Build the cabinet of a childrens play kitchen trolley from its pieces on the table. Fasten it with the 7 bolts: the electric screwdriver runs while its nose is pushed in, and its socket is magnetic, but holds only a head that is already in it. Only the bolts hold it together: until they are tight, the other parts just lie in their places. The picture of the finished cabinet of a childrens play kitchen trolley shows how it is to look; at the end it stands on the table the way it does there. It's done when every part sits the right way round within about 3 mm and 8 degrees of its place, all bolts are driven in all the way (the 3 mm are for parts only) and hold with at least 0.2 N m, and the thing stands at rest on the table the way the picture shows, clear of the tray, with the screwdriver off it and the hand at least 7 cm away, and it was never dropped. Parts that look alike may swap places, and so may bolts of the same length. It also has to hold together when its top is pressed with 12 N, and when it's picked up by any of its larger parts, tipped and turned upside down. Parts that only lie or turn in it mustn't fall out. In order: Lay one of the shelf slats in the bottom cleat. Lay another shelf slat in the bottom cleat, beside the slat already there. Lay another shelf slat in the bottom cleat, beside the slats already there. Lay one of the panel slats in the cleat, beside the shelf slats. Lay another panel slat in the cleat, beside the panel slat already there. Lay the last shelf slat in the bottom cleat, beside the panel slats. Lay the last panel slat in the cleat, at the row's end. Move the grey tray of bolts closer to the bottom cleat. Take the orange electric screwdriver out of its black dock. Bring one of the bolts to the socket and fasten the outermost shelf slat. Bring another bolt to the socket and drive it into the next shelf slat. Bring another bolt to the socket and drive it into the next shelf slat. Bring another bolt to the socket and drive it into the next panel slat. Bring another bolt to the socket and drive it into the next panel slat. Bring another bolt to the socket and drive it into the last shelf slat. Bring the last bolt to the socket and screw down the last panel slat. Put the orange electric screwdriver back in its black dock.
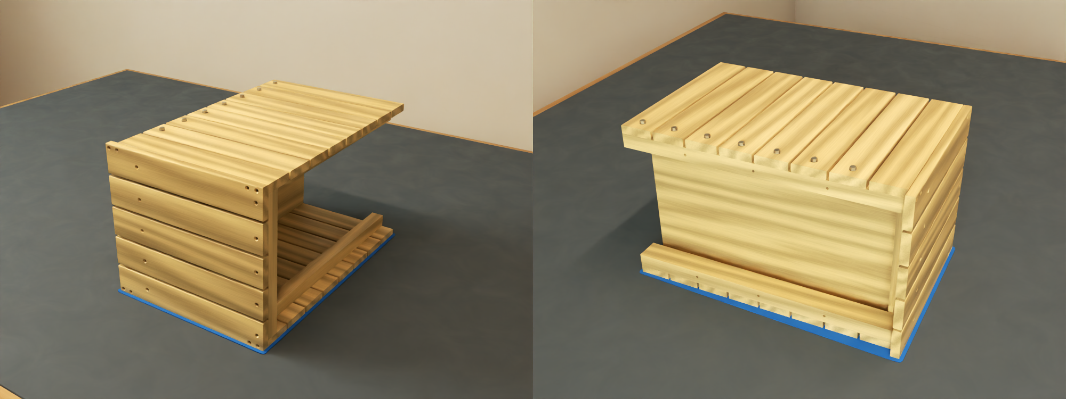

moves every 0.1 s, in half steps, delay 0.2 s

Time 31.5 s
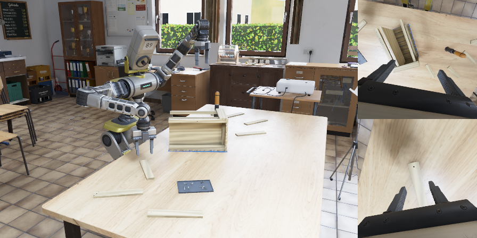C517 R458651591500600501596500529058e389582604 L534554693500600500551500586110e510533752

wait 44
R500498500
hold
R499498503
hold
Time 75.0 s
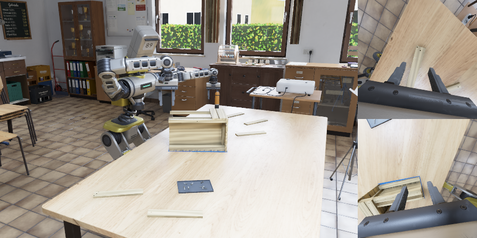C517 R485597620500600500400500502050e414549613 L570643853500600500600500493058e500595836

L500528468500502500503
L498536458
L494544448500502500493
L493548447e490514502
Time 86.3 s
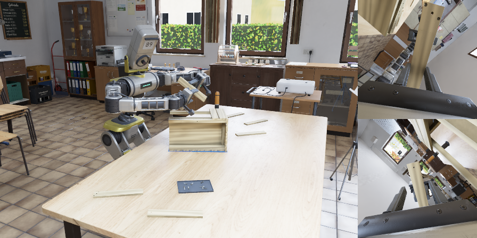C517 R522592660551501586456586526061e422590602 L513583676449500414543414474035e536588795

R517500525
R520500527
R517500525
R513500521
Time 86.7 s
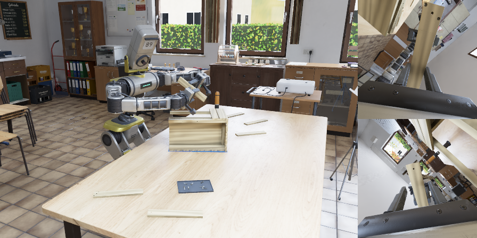C517 R525592664551501586456586525056e426590603 L513583676449500414543414474035e536588795

R508498514500500500503
R506500508
R502500506500500500495
hold
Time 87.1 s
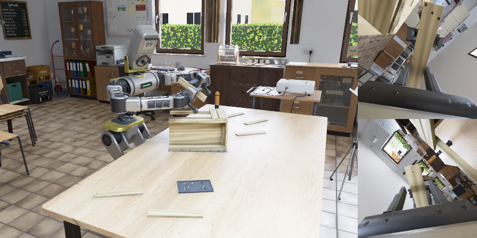C517 R528592668551501586456586525059e429590604 L513583676449500414543414474035e536588795

hold
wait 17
R500500500500500500460
R500500500500500500460
R500500500500500500460
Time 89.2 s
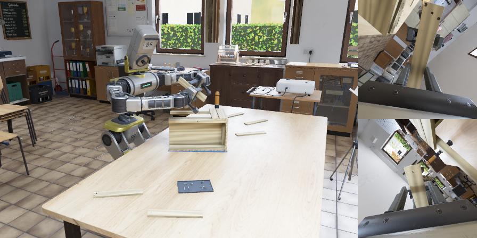C517 R528592669551501586456586525054e430590604 L513583676449500414543414474035e536588795

R500500500502500499490
R500500500502500499490
R500498500500500500490
L500500500498500501500
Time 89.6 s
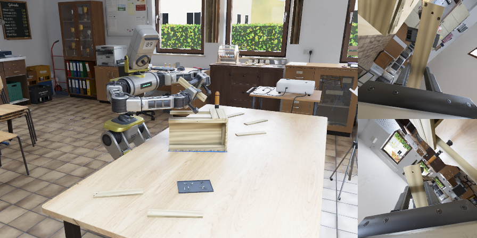C517 R528592669551500586456586526036e430591604 L513583676449501414543414474035e536588795

hold
hold
hold
hold
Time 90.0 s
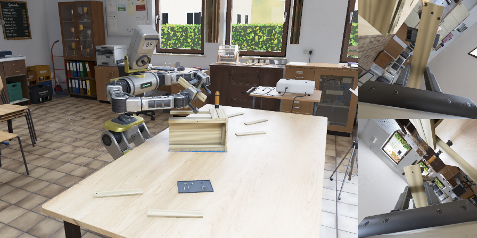C517 R528592669551501586456586525036e430590604 L513583676449500414543414474035e536588795

hold
hold
hold
L500500500500500500517
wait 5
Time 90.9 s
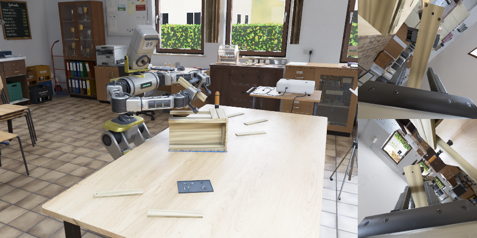C517 R528592669551500586456586526036e430590604 L513583676449500414543414474052e536588795

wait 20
L501500502500500500504
L503500507
L509500516
L518500527501500497500
R499500498 L522498537504500494500
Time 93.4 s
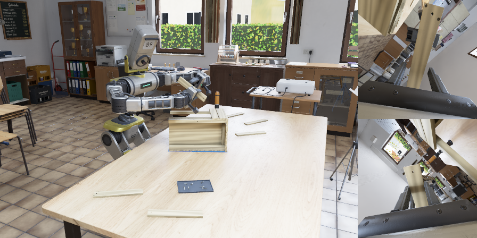C517 R528592669551500586456586526036e430590604 L514583677449500414543414474056e535588795

R498500494 L515492537508502484500
R495500489 L504488531514504471505
R490498480498502501500 L497488525522506459500
R487496475495502504500 L496496521529508449497
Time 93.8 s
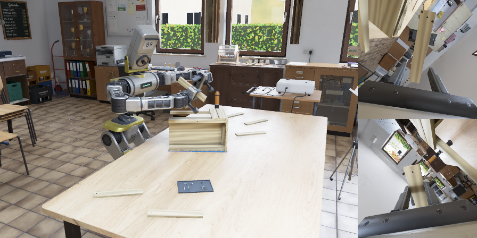C517 R527592668551500586456586526036e429591604 L517582684448508415535411470056e533586801

R491488478488502513500 L501508523531510444500
R500482478479504524500 L510522529533514443500
R514480481468506533500 L522534537534518445500
R524484484462510539500 L533538543534520447500e493458483
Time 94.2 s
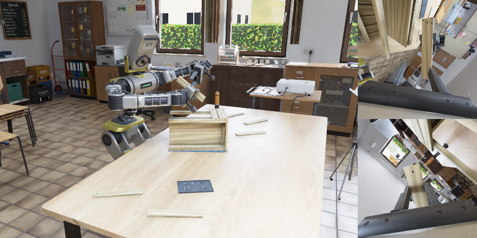C517 R525591663552509585451584521036e426587603 L517582690453544424498413450058e531573802

R527496487457514544500e530388542 L545534551535524449500
R524508486455516544500 L553526556538528450500
R523518482453516543500 L563520563539528454500
R522526480453518543500 L569518567539530458500e495470483
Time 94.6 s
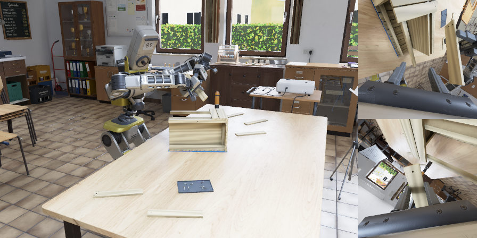C517 R530589660550548572428570503036e430566608 L525590700467578447458437434058e530565798

R522530480454520541500 L569520573539530462500
R520536481453522539500 L565520575538530467500
R520550481452522537500e566476570 L559520571536528472500
R518560482454522534500e568502561 L549518560531524476500
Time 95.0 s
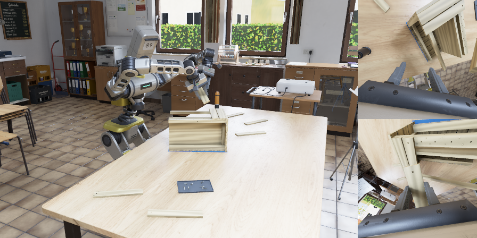C517 R535595655537582543410543495036e441548622 L540594715486596477430474434058e529559794

R515570485460520529500e564518551 L535512542522516485500
R513568488467516524500e555526540 L520508527513510490500
R510558492478510515500 L509504511507506495500
R507546495488506507500e526524511
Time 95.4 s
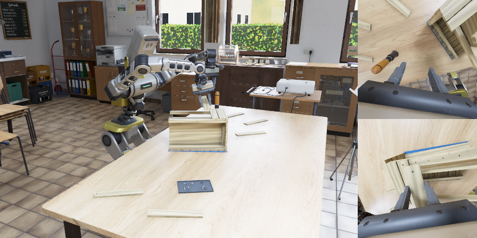C517 R538608652519598509402519499036e455547636 L550597726499600498418498443058e529558794

R503532497494502502500
R502518499498500501500e506516493
R501508502
hold
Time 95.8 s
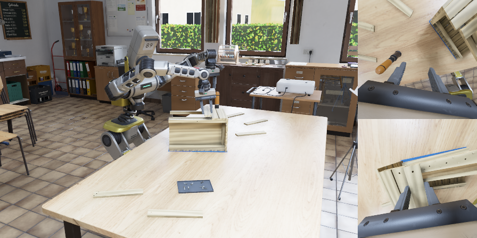C517 R540617650513599500401513502036e461552639 L550597727500600500417500444058e529558794

hold
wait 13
R500502500
R500506500501500497500
R498510501
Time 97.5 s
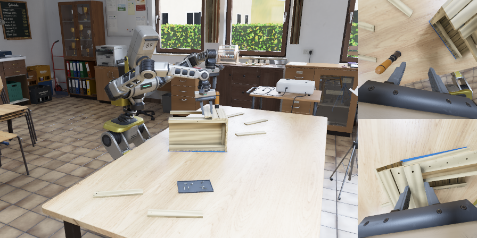C517 R540617651513599500401513502036e462553639 L550597727500600500417500444058e529558794

R500508500501500497500
R500506500
R499504498
hold
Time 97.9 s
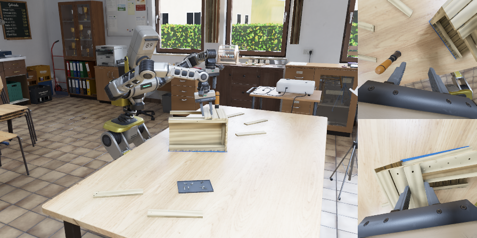C517 R540619651515599501401515502036e461553638 L550597727500600500417500444058e529558794

R502500499
hold
hold
hold
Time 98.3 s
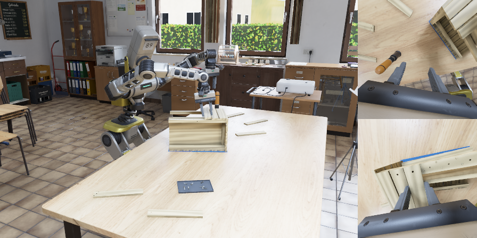C517 R540619650515599501401515502036e461554637 L550597727500600500417500444058e529558794

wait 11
R498500501
hold
R498500501
hold
hold
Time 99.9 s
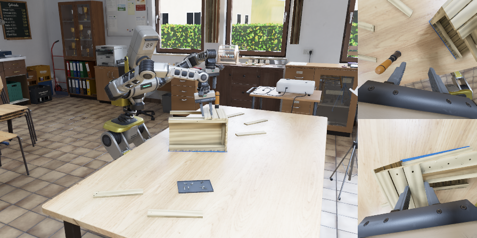C517 R539620651515599501401515502036e461553637 L550597727500600500417500444058e529558794

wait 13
R500500500500500500515
hold
R500500500500500500486
hold
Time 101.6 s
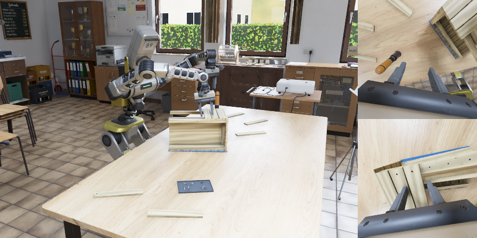C517 R539620651515599501401515502051e461553637 L550597727500600500417500444058e529558794

R500500500500500500503
hold
R500500500500500500505
hold
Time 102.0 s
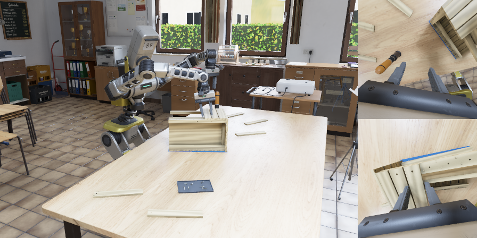C517 R539620651515599501401515502039e461553637 L550597727500600500417500444058e529558794

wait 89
R500500500500500500505
R500494500
R497486499
R492478490500502500500
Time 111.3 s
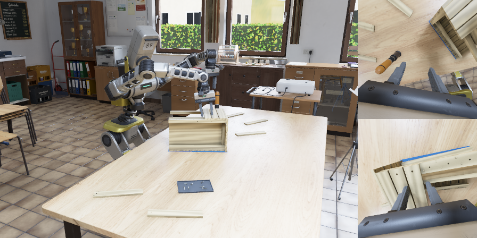C517 R539619651515599501401515502049e461553637 L550597727500600500417500444058e529558794

R485474480501506502500
R471472462502510504500
R456476447503514503500
R443482435503518503504e445488451
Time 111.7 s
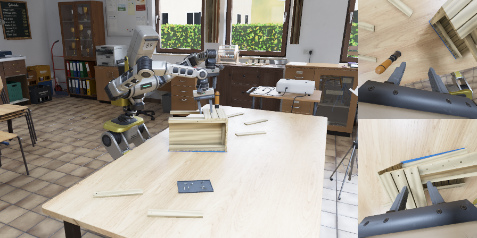C517 R537615648514599501401514505049e459551636 L550597727500600500417500444058e529558794

R436486429502522504500e440496445
R433486426502522504500
R432488424502522506500e437504452
R434488423502522506500
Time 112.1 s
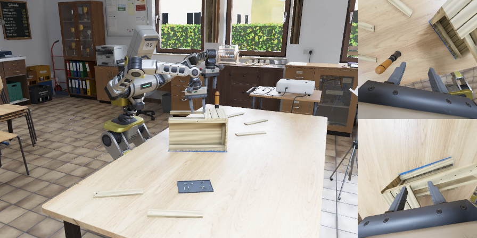C517 R525611633512599500403512519053e448549627 L550597727500600500417500444058e529558794

R436488423502522506500e440514460
R435490421502522504504e440524460
R433492422502522504505
R434492423502522506500
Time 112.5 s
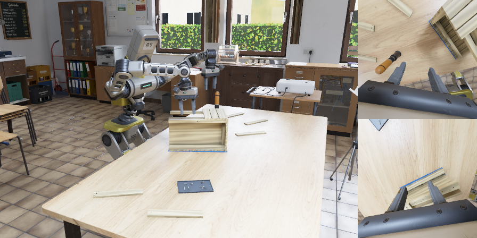C517 R510608617509600501407509535055e434550617 L550597727500600500417500444058e529558794

R434490423502522506500e449516476
R431492422500522504500
R431490422500522504500
R431488422500520504500e457520485
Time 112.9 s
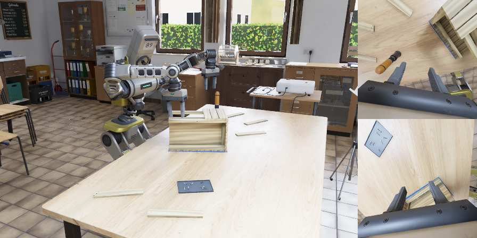C517 R496606600507600501414505550058e422555611 L550597727500600500417500444058e529558794

R432488424502520504500
R432490424502522506500
R434488423500522504500
R434490423500522504500
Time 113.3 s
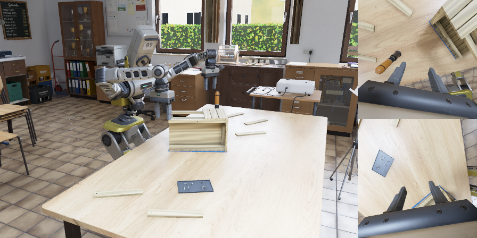C517 R481604583504600501422503563058e412559607 L550597727500600500417500444058e529558794

R436490424500522504500
R441490431500520504500
R450490441498516505500
R463492457499512503500
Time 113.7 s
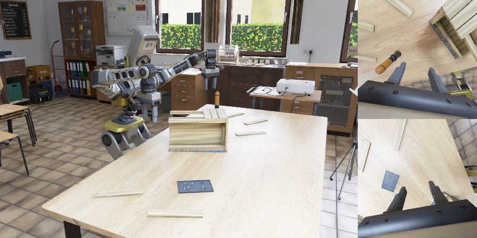C517 R467601567501600501434500575058e407561606 L550597727500600500417500444058e529558794

R476496473499508503500
R488498487
hold
hold
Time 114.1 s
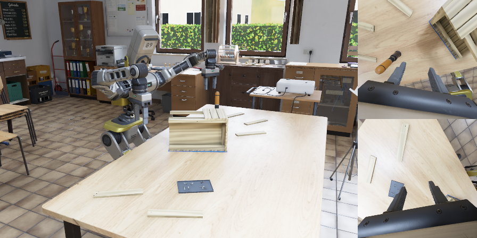C517 R459600558499600500440499580058e408561606 L550597727500600500417500444058e529558794

hold
hold
R504500500 L499500503 B507500506
R519500503500498500500 L499500513500496500500 B521500516
R542502507500494500500 L504502524500494500500 B535501526
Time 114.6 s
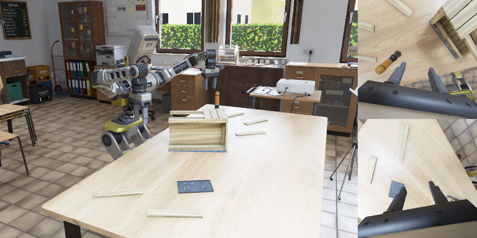C517 R460600558499600500440499580058e408561606 L550597727500600500417500444058e529558794

R549504508500492500500 L506504530501494502500 B540501529
R529502508 L500502522501496502500 B532501524
R496498500 L497498499500500500500 B515500512
R464496491499506498500 L498496479499504498500
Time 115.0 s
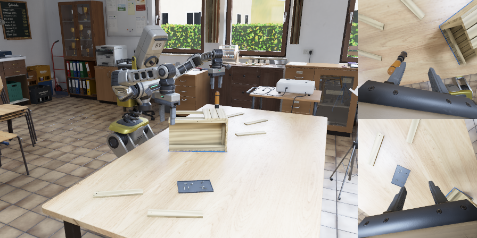C517 R492600556499600500431499573058e432561600 L562598735500600500424500435058e534559798

R452498487499508498500 L497496471499506498500
R468500491500506500500 L501500476500506500500
R488502496 L504502488
hold
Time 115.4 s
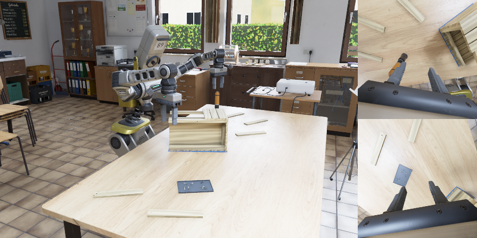C517 R489600554500600500433500574058e434561597 L563597731500600500423500436058e537558796

hold
L499500498
R500500500
L500500500
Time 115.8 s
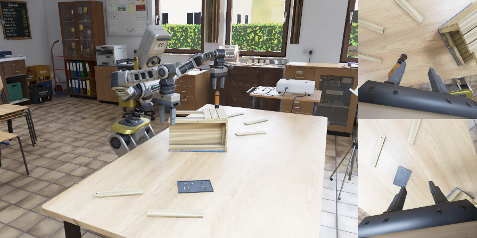C517 R488600554499600500434500575058e432562597 L564597730500600500422500437058e537558795

L500500500
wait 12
R492506497500502500500
R479514491500506500500
R458524483500510500500
R442534474500514500500
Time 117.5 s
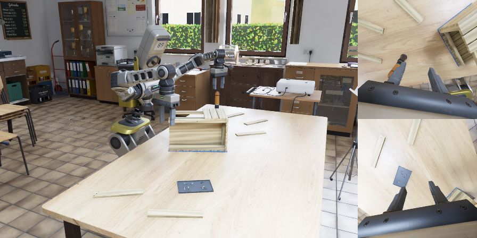C517 R487601554499600500434500575058e432562597 L564597730500600500422500437058e537558795

R429542469500516500500
R421546465500518500500
R418546463500520500500
R418546463500520500500
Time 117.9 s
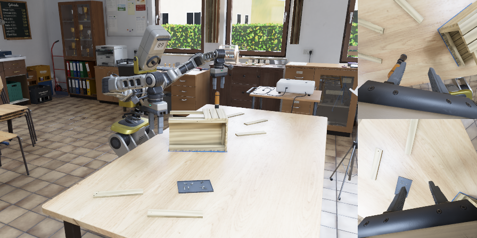C517 R474608548499600500443500582058e422567595 L564597730500600500422500437058e537558795

R419548466500518500500
R418550469500518500500
R417550467500520500500
R416550465500520500500
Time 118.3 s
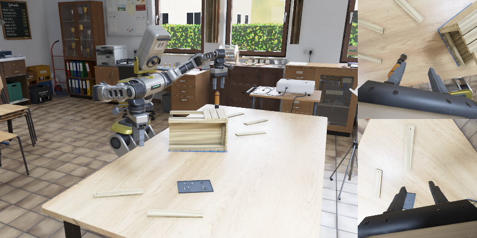C517 R456619540500600500455500589058e411575595 L564597730500600500422500437058e537558795

R418548464499520503500
R419546466499518503500
R425542470500518500500
R435538473500516500500
